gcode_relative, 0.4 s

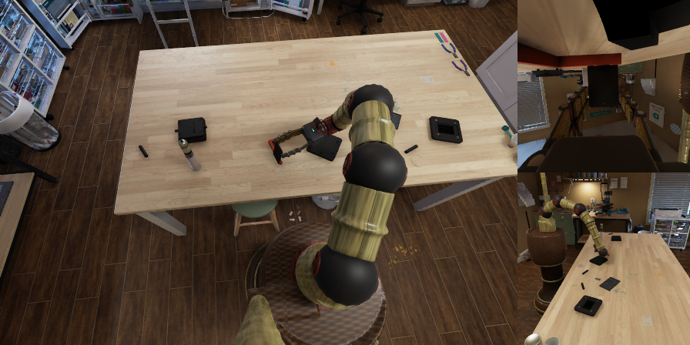R 546 36 86, -32 94 -13, -95 -32 0, 62. Base. Camera 40 183 958, 41 -4 -91, -9 -100 0

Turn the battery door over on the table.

G91 G1 X0.2 Y0.3 Z0.5 A0.1 B0.1 C0.0 S51.7
